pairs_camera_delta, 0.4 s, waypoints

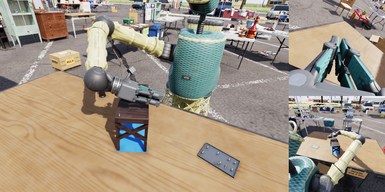R 47 10 599, 93 29 23, 10 38 -92, 6. Base. Camera 564, 5 -85 -53

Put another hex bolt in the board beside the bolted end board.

position x=-50 y=+1 z=+10 rotation rx=+3.8 ry=+3.8 rz=-4.1 grip=-6
